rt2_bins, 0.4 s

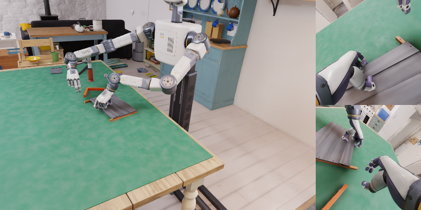R 626 -329 81, 2 17 -99, 41 90 16, 36, tips 15 21 124, 23 72 125, 6 72 125, -10 40 66, -21 39 59. L 572 -110 14, -17 -13 -98, -98 11 16, 25, tips 16 -20 107, 17 -74 108, 6 -45 63, -10 -43 56, -22 -42 51. Base. Camera 1292 1006 733, -66 -59 -46, -69 72 6

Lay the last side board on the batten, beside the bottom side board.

0 128 128 128 128 128 128 159 128 128 128 128 128 128 128 128 128 128 128 128 128 128 128 128 128 126 128 128 128 230 128 128 128 128 128 128 128 128 128 128 128 128 128 128 128 128 128 128
